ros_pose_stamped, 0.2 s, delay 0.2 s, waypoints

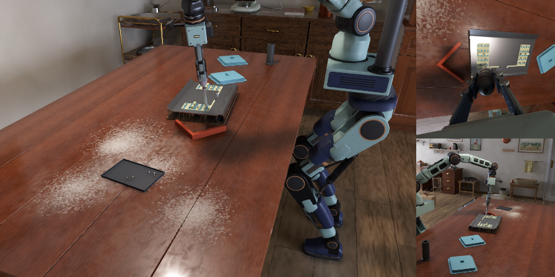R 502 370 182, -1 -25 -97, 39 -89 23, 36. Base. Camera 101 1425 554, 29 -82 -49, -94 -34 0
pose: {position: {x: 0.5021, y: 0.3698, z: 0.1817}, orientation: {x: 0.972, y: 0.199, z: -0.032, w: 0.122}}
gripper: {position: 0.0359}
base: {forward: 0.0000, left: 0.0000, turn_left: 0.000}

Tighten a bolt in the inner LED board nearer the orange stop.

pose: {position: {x: 0.4986, y: 0.3320, z: 0.1878}, orientation: {x: 0.979, y: 0.202, z: 0.001, w: 0.003}}
gripper: {position: 0.0002}
base: {forward: 0.0000, left: -0.0003, turn_left: 0.000}
